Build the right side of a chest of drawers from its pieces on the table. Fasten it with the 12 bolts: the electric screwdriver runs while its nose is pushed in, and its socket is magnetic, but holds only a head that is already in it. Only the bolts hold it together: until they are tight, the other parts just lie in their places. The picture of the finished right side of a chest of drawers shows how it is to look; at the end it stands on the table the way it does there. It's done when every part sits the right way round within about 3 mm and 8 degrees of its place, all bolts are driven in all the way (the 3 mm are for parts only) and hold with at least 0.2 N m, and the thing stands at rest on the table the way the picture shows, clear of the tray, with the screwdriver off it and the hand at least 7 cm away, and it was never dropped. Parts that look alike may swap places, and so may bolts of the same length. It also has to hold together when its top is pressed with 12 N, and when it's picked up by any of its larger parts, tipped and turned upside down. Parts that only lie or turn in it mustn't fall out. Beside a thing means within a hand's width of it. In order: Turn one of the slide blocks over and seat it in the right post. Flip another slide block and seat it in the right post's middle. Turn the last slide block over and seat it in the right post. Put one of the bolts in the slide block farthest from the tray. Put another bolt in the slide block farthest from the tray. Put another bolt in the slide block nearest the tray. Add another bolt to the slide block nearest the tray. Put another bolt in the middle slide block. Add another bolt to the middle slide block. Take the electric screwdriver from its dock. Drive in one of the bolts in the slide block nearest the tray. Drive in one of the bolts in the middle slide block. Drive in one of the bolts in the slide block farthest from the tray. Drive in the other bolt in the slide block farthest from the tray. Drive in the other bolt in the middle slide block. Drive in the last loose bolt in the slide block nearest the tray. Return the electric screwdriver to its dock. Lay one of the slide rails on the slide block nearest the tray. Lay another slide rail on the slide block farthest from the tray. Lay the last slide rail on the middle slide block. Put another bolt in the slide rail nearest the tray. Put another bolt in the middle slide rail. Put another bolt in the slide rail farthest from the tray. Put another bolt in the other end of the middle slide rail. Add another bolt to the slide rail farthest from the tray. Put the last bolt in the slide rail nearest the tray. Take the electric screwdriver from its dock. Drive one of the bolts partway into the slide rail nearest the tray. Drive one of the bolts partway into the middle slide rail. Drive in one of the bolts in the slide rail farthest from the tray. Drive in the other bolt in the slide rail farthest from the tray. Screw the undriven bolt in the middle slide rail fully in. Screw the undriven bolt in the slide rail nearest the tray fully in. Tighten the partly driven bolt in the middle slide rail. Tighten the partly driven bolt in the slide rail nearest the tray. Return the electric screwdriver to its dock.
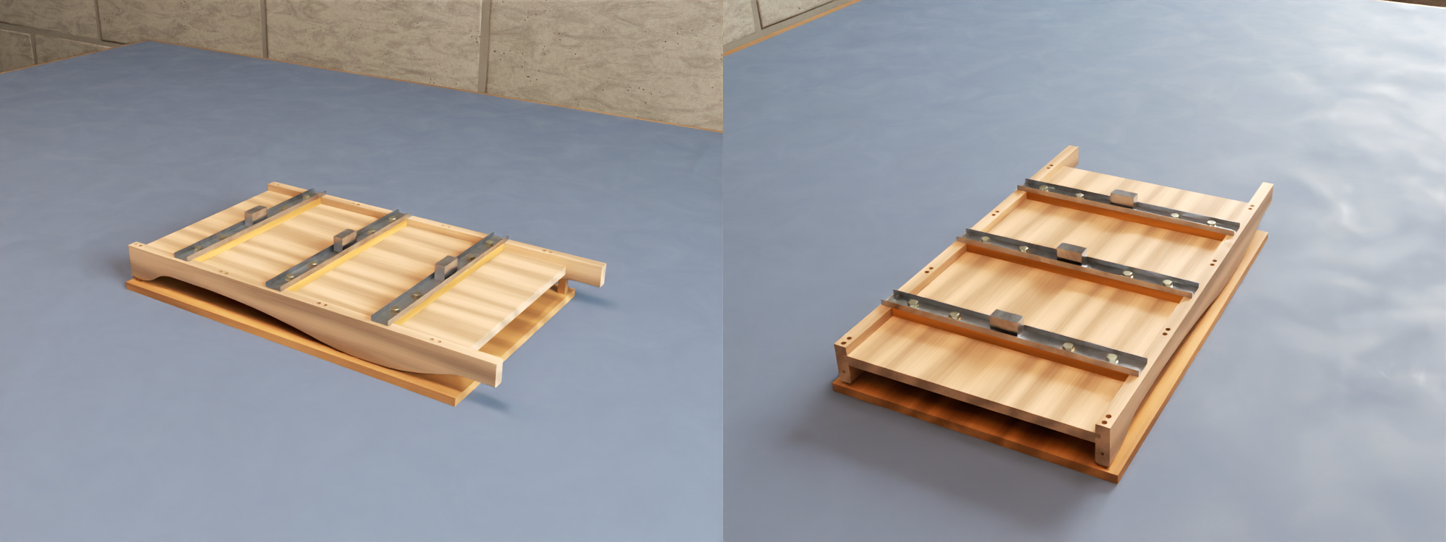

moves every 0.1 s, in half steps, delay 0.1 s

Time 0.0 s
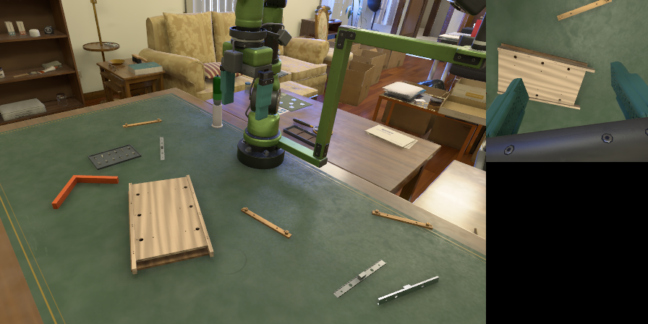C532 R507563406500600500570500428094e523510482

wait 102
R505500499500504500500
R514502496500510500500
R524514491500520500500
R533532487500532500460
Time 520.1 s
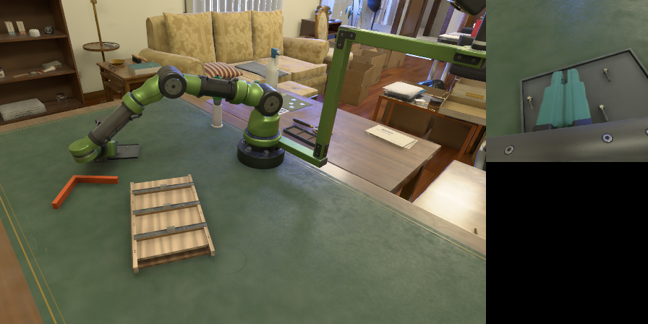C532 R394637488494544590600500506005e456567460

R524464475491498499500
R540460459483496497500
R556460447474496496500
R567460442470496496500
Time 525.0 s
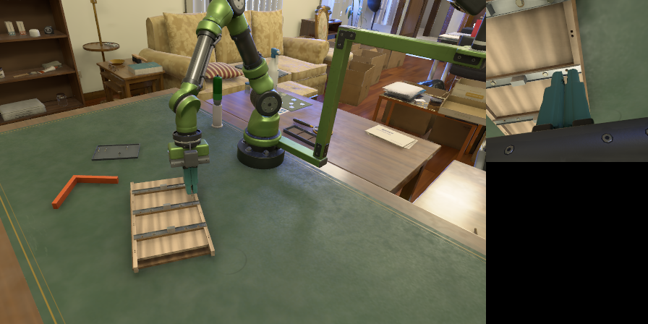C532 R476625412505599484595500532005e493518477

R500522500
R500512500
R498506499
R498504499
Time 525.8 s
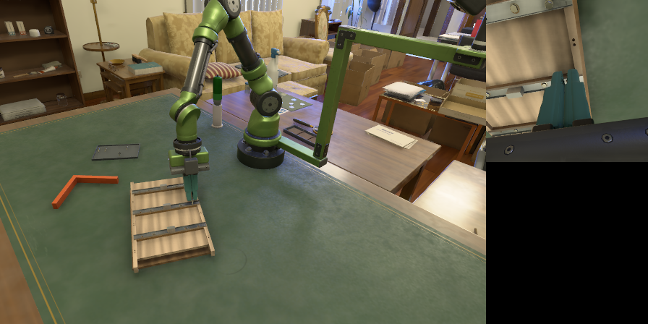C532 R475629412505599484595500532005e490520475

R497502501
R498502499
hold
R501500498
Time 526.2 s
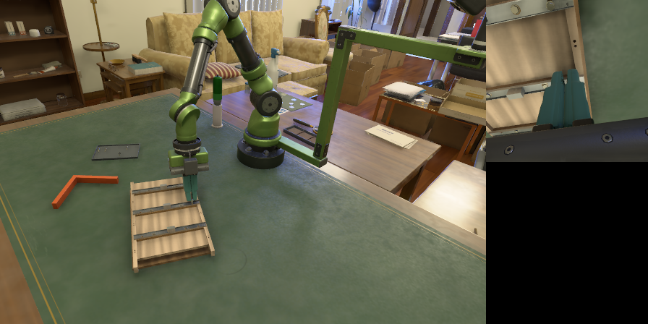C532 R475630412505599484595500532005e490520475

R503500499
R502502501
hold
hold
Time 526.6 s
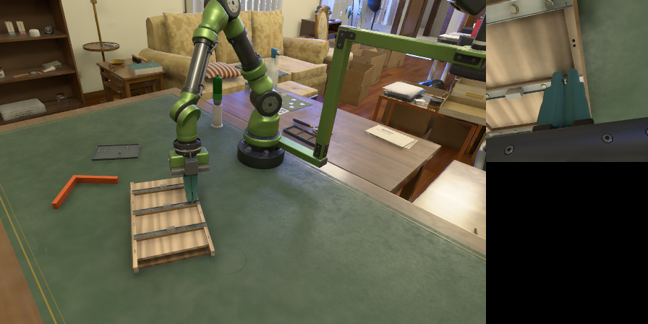C532 R475630412505599484595500532005e490520475

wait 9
R500502500
R498504499
R497506501
R498504503
R500506504
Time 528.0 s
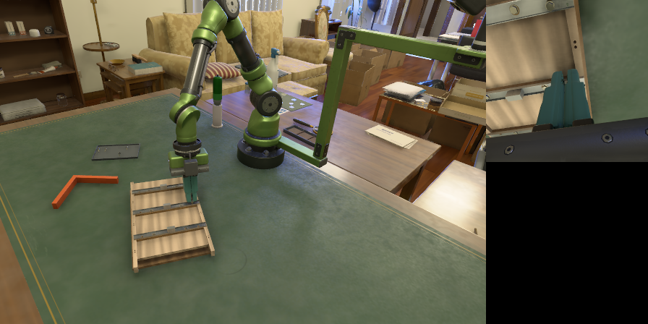C532 R475631412505599484595500532005e489520475

R501506503
hold
hold
hold
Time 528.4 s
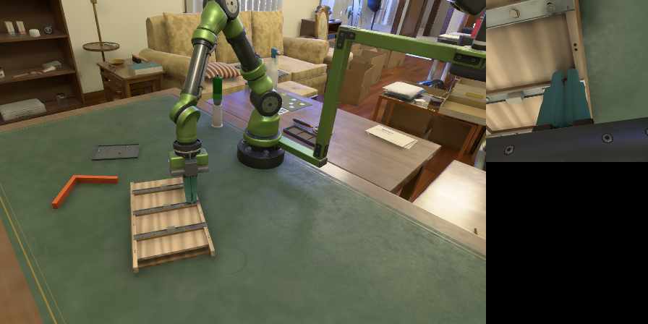C532 R475631413505598483595500532005e489520475

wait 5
R502506501
R504506500500500500500
R503504499498500499500e490504506
R501504498
R498504499498500499500
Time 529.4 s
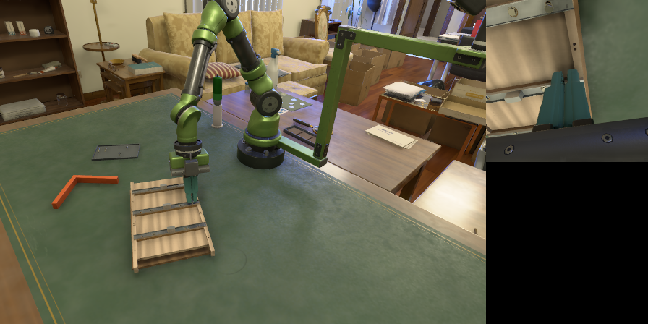C532 R475631412505598483595501532005e488520476

R502504501497500498500
hold
R502502501
R500502500
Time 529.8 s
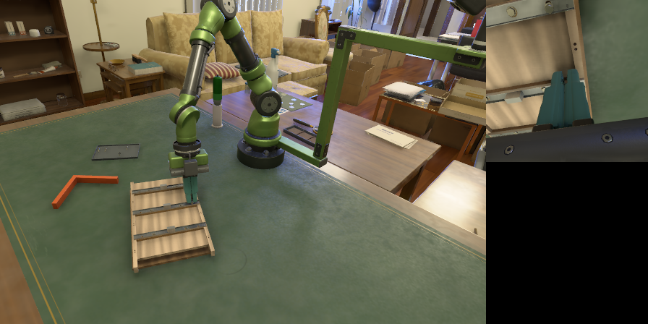C532 R475631412506598480595500532005e487521477

hold
R502502501
hold
hold
hold
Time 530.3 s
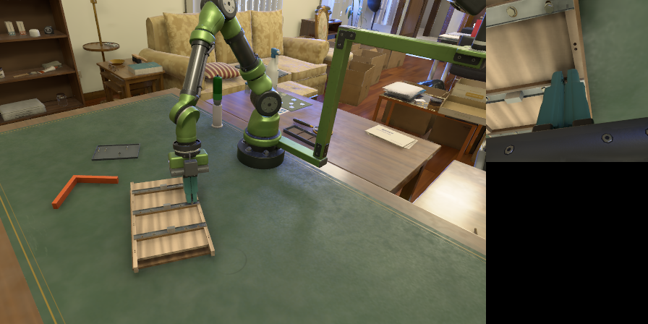C532 R475631412506598481595500532005e487521476

hold
hold
hold
hold
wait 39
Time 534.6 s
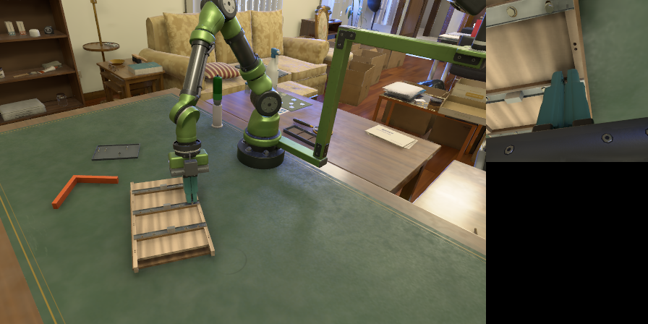C532 R475631412506598481595500532005e487521476

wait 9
R500502500500498500514
R500502500500498500505
hold
hold
R500498500
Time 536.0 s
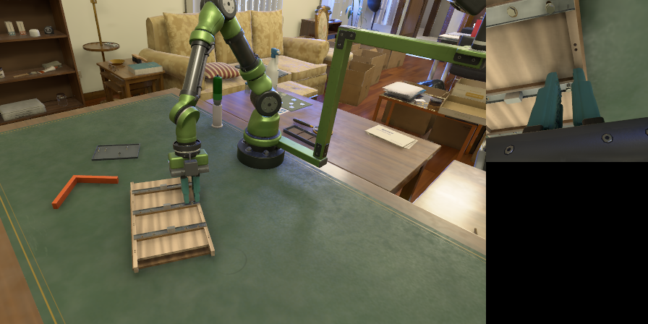C532 R475632412506598481595500533010e487521476

R500496500
R500490500
R494482506502504501500
R484476516503508502500
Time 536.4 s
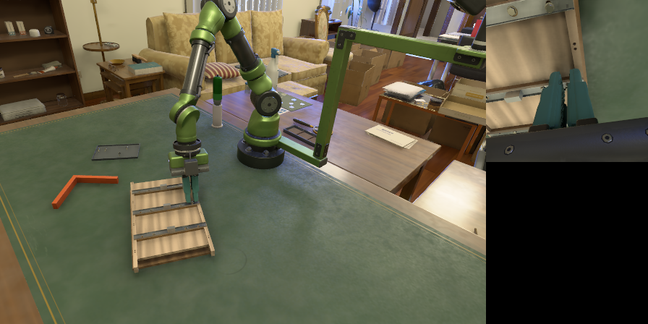C532 R475631412507598481595500533009e488520477

R474476529506518501500
R465482540512532503500
R461488547518542501500
R461492547521546500504
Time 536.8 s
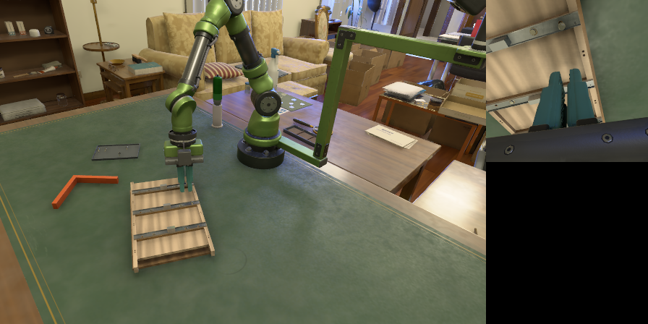C532 R470626418502599485598500518009e493518479

R461494547521548500500
R462496549520550498500
R462496549521550496500
R463498550521550496500
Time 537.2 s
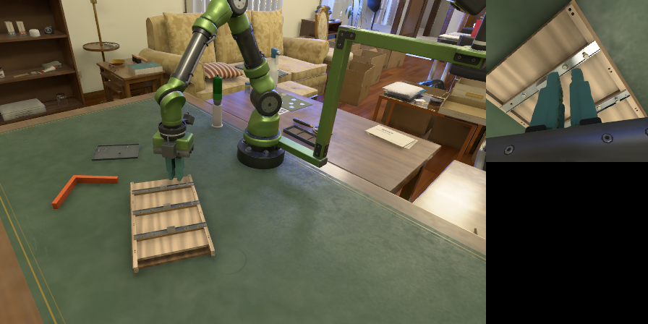C532 R461624429500600500598500482013e494517478

R464500549518550492500
R463500548518550490500
R463500548518550490500
R465502547516548489500
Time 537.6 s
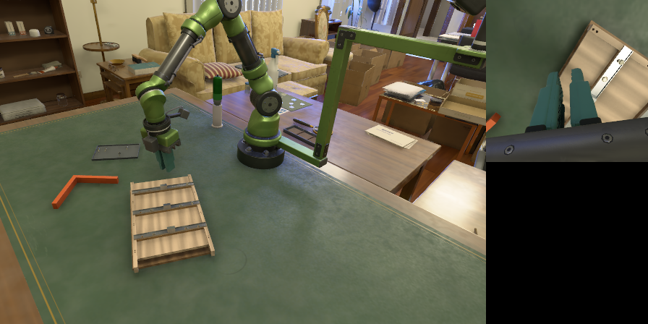C532 R453624439509599513584499446013e489520477

R465502547515548486500
R466504545514550485500
R467504544512550484500
R469502542510548483500
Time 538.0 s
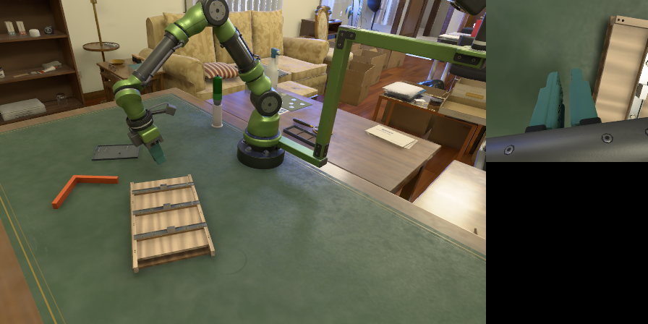C532 R445624450525595518558500419013e481524477

R469502542508548482500
R466504543507550481500
R465504540505550480500e453540528
R466504538502550480500
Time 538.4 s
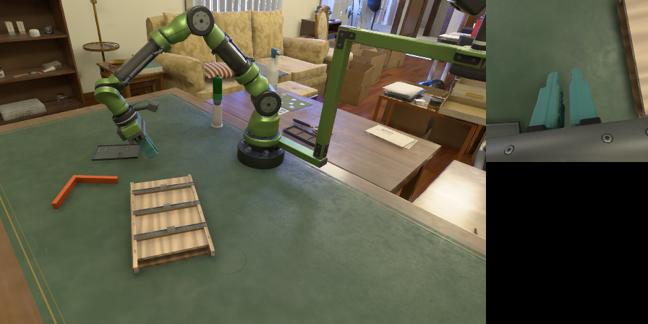C532 R438625459544589511524500403013e472531480

R466504538500548479500
R464504537498548480500
R463506536497550482500
R461506535495550481500
